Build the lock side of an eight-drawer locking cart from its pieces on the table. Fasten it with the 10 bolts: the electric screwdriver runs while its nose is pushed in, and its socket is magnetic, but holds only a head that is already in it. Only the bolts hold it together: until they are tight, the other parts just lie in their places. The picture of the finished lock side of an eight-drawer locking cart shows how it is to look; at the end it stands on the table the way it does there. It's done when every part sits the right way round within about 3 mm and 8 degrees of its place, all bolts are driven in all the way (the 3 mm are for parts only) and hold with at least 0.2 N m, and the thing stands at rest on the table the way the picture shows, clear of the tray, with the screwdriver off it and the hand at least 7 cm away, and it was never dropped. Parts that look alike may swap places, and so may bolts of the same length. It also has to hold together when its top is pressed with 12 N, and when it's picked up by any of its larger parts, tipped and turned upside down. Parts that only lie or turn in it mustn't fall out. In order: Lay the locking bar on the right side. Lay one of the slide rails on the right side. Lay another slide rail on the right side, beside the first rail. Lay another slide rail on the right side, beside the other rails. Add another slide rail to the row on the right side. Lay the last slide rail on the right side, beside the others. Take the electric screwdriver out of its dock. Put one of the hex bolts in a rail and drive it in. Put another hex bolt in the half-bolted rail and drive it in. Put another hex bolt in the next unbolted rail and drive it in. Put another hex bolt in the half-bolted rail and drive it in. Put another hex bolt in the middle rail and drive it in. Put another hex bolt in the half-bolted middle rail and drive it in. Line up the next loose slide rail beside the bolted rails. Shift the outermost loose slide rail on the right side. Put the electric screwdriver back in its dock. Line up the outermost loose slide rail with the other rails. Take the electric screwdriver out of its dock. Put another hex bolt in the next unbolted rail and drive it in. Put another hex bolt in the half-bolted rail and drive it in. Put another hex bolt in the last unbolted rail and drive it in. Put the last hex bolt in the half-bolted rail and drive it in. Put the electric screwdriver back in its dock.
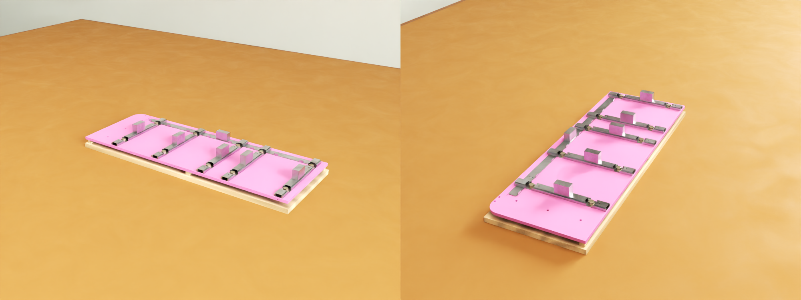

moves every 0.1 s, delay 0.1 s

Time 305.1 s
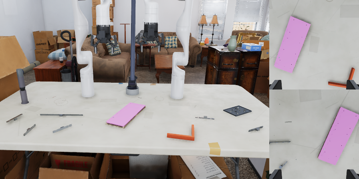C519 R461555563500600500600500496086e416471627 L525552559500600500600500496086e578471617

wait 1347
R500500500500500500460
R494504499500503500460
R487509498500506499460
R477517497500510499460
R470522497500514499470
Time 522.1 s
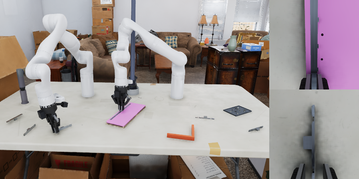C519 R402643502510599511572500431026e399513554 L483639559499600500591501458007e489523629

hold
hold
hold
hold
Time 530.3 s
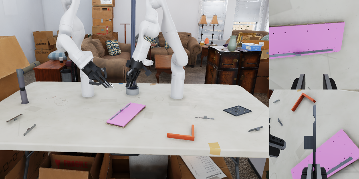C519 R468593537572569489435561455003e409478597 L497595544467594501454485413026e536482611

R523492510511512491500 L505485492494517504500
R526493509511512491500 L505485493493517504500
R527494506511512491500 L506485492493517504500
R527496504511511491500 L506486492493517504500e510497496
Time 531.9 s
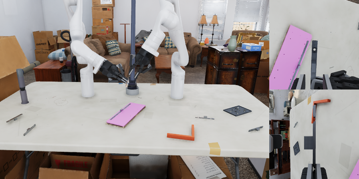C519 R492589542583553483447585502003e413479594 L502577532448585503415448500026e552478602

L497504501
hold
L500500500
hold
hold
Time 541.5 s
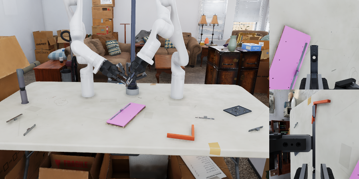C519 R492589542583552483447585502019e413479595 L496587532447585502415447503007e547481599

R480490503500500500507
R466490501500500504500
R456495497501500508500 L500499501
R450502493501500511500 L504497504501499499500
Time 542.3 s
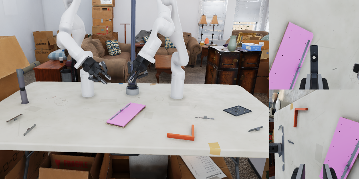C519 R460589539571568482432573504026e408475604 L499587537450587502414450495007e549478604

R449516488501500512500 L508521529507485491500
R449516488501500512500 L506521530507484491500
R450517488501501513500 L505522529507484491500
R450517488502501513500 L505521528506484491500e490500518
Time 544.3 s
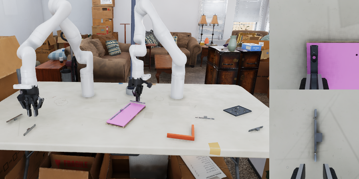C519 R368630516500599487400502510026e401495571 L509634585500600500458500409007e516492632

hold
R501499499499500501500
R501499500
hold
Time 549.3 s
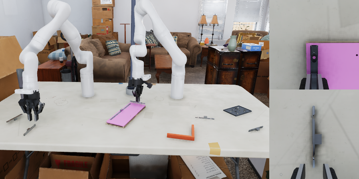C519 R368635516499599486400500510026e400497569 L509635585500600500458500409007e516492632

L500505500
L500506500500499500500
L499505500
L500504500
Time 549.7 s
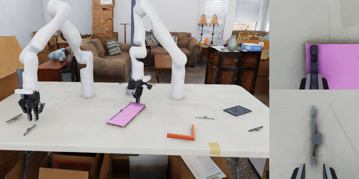C519 R368635516499599486400500510026e400497569 L509637585500600500459500409007e515493631

L500502500
hold
hold
hold
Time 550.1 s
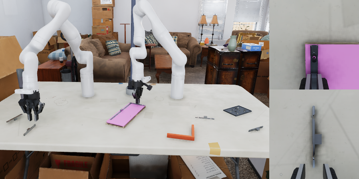C519 R368635516499599486400500510026e400497569 L509638585500600500459500409007e514494630

hold
hold
hold
hold
hold
hold
hold
hold
hold
hold
hold
hold
hold
hold
hold
hold
hold
L500501500
hold
hold
hold
hold
hold
hold
hold
hold
hold
hold
hold
hold
hold
hold
hold
hold
hold
hold
hold
hold
hold
hold
hold
hold
hold
hold
hold
hold
hold
hold
hold
hold
hold
L500501501
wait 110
R500502500
R500509498
R501517496
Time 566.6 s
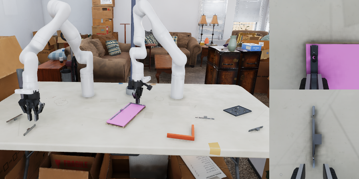C519 R368635516499599486400500510026e400497568 L509638585500600500459500409007e514494630

R500519495
R499516496
R498509498
hold
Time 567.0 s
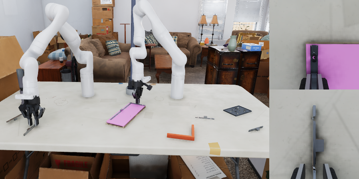C519 R368642514499599487400500510026e398502564 L509638585500600500459500409007e514494630

hold
hold
R501500500500500500474
hold
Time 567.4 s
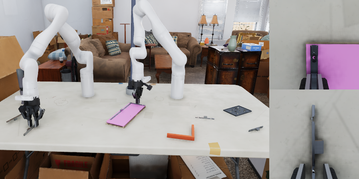C519 R368643514499599486400500510025e398502564 L509638585500600500459500409007e514494630

hold
hold
hold
hold
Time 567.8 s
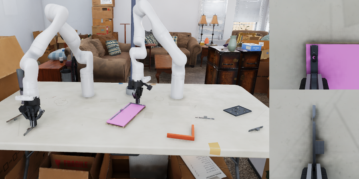C519 R368642514499599486400500510003e398501564 L509638585500600500459500409007e514494630

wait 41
R500499500 L500501500500500500515
R500491502 L500501500500500500512
R499479504
R501471505500504498500
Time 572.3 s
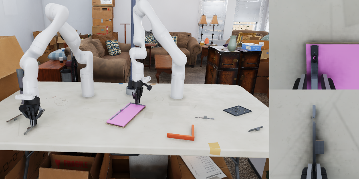C519 R368638515499599486400500510003e399499566 L509638585500600500459500409019e514494630

R505473505501510495500
R509477504502514493500
R512480503502516492500 L500499500
R515484504502517491500 L500491500
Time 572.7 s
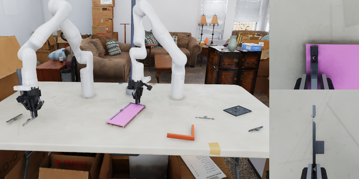C519 R370629517504599488403507525003e401495571 L509638585500600500459500409019e514494630

R518487504503517491500 L500481500500500500507
R520490504503517492500 L497474497500504502500
R521492504504516492500 L496473492500510504500
R522494504504516492500 L493474486500514506500
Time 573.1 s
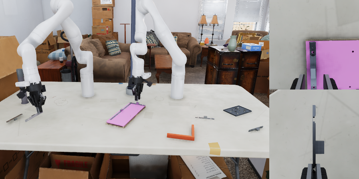C519 R378624518513599489414517549003e403493573 L508630584498600500455499411025e519490632

R522495503504517492500e509500499 L492476482500515507500
R524495503505517492500 L491478480499516507500
R524496503505516492500 L491479478498516508500
R522496504505516492500 L491479477498516508500
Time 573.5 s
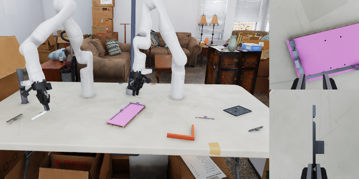C519 R387622520522597492431521569003e407492573 L505620577488599500436492423026e530483627

R521496504506516492500 L491479476498516508500
R521496504506516493500 L490480477497516508500
R522497503507516493500 L490481476497515508500
R523497503507516492500 L489481476497515508500e509498486
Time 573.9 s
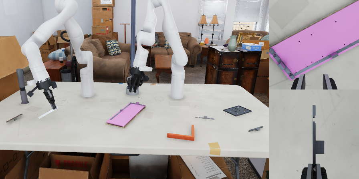C519 R396620522530595493452521585003e409492573 L501611567476597501422481441026e539479620

R523497503508516492500 L489480474496515508500
R522497504508516493500 L489481475495515508500
R523496504508515493500 L489481476495515508500
R522495504508515493500 L488482477495515508500
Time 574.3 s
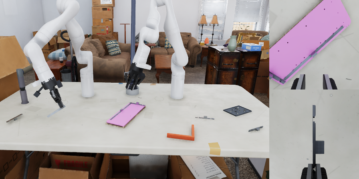C519 R406619523538592496476514596003e412492572 L497603556466594501413469461026e543479614

R521496503509516493500 L487482476494515508500
R522496503509515493500 L486484475494515509500
R523496503509515493500 L485486474494514509500
R523496503510515493500 L484494478493513508500
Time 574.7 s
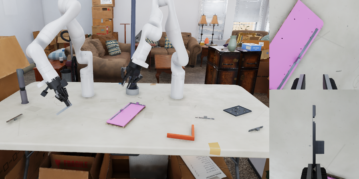C519 R417617525548588498502501600003e414493572 L490595544454589502412455486026e545480605

R522496503510515494500 L481503485493513508500
R523497503511514494500 L483512492495510506500
R523497503511514493500 L487515496497505504500e490508488
R521497503511514493500 L492512500498502502500
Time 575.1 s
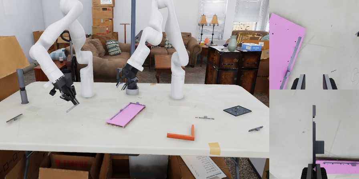C519 R425615526554584500520487597003e416493571 L484598539448585503415448502026e543482599

R522496504511514494500
R523496505512513494500
R522496504512513494500
R521496504512513494500e508504495
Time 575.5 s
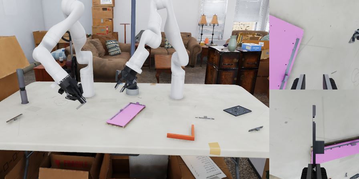C519 R435614528562578503539466586003e419494570 L483600540447585502415447504026e541483598

R522496504512513494500
R522497504513513494500
R522497503514512494500
R524496503514511494500
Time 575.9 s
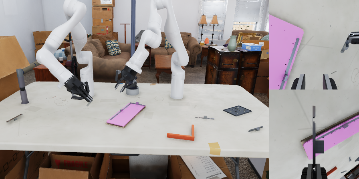C519 R444612530568573504549450571003e422496568 L483600540447585502415447504026e541483598

R523496503513512495500
R523496504514512495500
R522496504514511495500
R522497503515510495500
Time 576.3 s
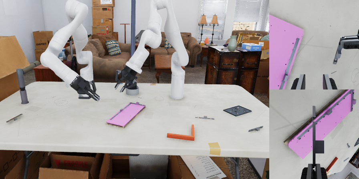C519 R455610532575566507556432547003e425497567 L483600540447585502415447504026e541483598

R522497501515511495500
R522498501515510495500
R521498500515510495500
R522499499515510495500
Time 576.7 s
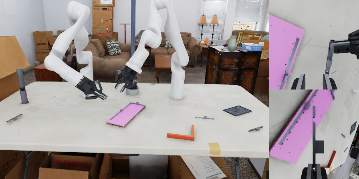C519 R463609532579560509557422525003e427499565 L483600540447585502415447504026e541483598

R522499499515509495500
R520500499513507496500
R516499499509505497500
R511500499505503498500
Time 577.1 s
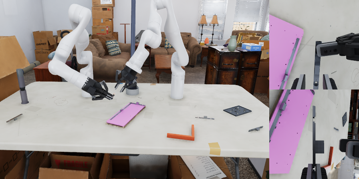C519 R472609532584553511553415500003e430503561 L483600540447585502415447504026e541483598

hold
hold
hold
hold
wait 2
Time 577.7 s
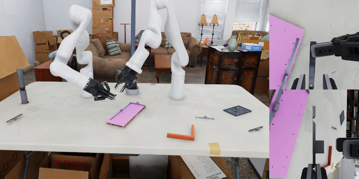C519 R473609531585552511553415498003e430504561 L483600540447585502415447504026e541483598

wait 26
L499502500
L498506500499502501500
L496511501498503501500
L495513500498502500500
L494513500499502500500
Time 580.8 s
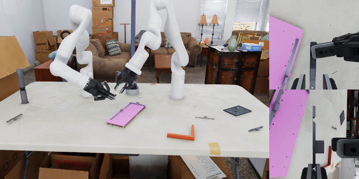C519 R473609531585552511553415498003e430504561 L482602540446584502416446506026e540484597

L495511500
L496507500
L498503500
hold
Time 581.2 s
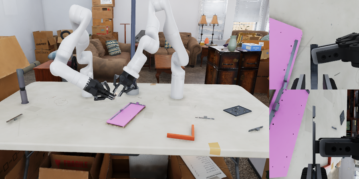C519 R473609531585552511553415498003e430504561 L479607540446584502416446508026e538486594

hold
hold
L500500500500500500474
hold
hold
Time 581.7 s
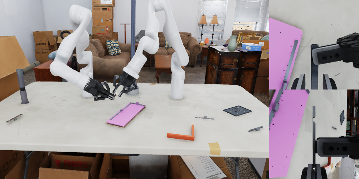C519 R473609531585552511553415498003e430504561 L479607540446584502416446508011e538486594

hold
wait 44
R500500500500500500514
R500500500500500500513
hold
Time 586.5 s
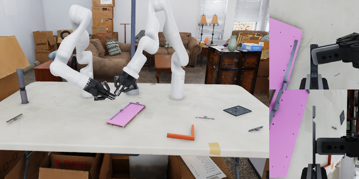C519 R473609531585552511553415498003e430504561 L479607540446584502416446509007e538486594

hold
hold
hold
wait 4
R496498500
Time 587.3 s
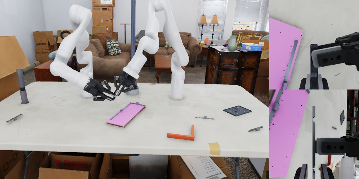C519 R473609531585552511553415498019e430504561 L479607540446584502416446508007e538486594

R486492498
R473488496501501502507
R461489497501501506500e491491507
R453494499502502509500 L502498500500499500500
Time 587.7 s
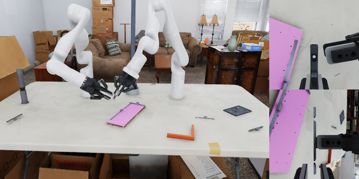C519 R466606531584554511554416497019e427501563 L479607540446584502416446508007e538486594

R450498499502502510500 L508494502
R449502500502502511500 L513492505502496498500
R447504500502502511500 L514497509505492495500
R446505499502502511500 L512504514507488493500
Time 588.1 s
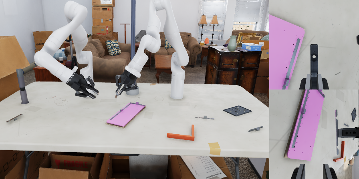C519 R447605530576564510565424494026e423499565 L482605541447585501415447505007e540484596

R445506499502502512500 L511508517507486492500
R446506499501503512500 L510508516506486492500
R447506499501503511500e492503497 L510510516507486492500
R448506499501503511500 L510511515507485492500
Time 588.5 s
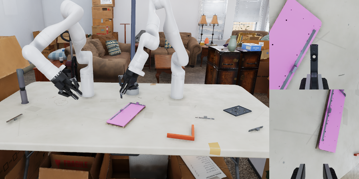C519 R424607530565575508576436490026e418498565 L487608547456590501412456484007e539483602

R448506501502503511500 L511511515506485491500
R447505501501503512500 L510511516505485491500e486502518
R446505500501503511500 L510510515505485492500
R446505498501503511500 L511511516505485492500
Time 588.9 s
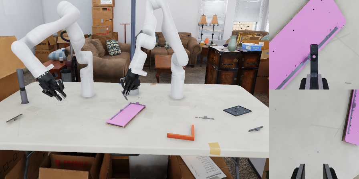C519 R402609530553585507584449485026e414500563 L492612554466594501413469461007e535483609

R445505499501503511500 L510511515504484492500
R448504499500503511500 L509511515504484492500
R446504499500503512500 L510511514503484492500
R447505498500503512500 L510513514503484492500
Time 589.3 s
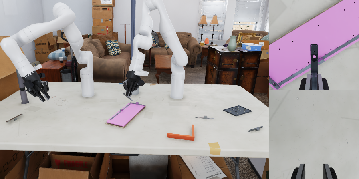C519 R379611529539592505591462481026e408503561 L496616560476597501422481440007e530485615

R448505497500504511500 L510514513503484492500
R448505498500504511500 L509515513502485492500
R447506499499504511500e489512492 L508516511502484492500e475516516
R446508500499504511500 L506517509501484492500
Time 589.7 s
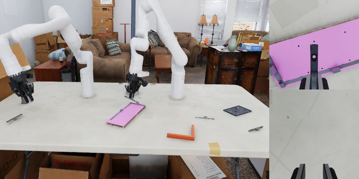C519 R354613528523597504595479476026e401508557 L500623567489599500439493421007e520490623

R447512500499504511500 L504518506501485492500
R455520500499503511500 L502519504500487493500
R468531500499503511500 L501520501500492496500
R481538500499503510500 L500518500500497499500
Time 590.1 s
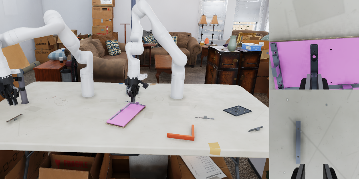C519 R334620528508600501595493471026e396514553 L502631569500600500457500410007e509498626

R493536500499502506500 L500510499500499500500
R499526500499501503500
R501513500 L500499500
hold
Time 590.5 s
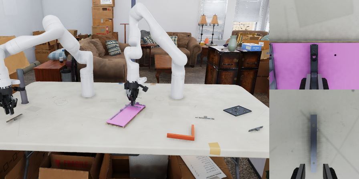C519 R330633528501600501595500468026e397519550 L502635569500600500458500409007e508499624

hold
R501500500
hold
hold
hold
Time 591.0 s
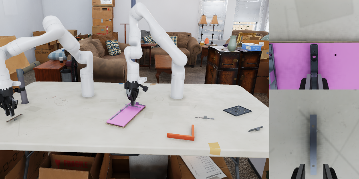C519 R331633528500600500595500468026e397519550 L502634569500600500458500409007e508499625

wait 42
L500502500
L499504500
L499505500
L499504500
L500505501500499501500
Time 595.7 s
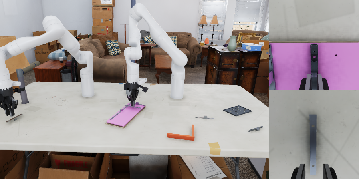C519 R331633528500600500595500468026e397519550 L501636569500600500458500409007e507500624

L500505501
L500504500
L500502500
L500502500
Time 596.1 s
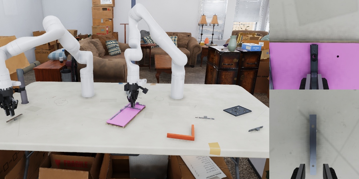C519 R331633528500600500595500468026e397519550 L501638569499600500459500409007e507501623

L500501500
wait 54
L500501501
hold
L500500501
hold
hold
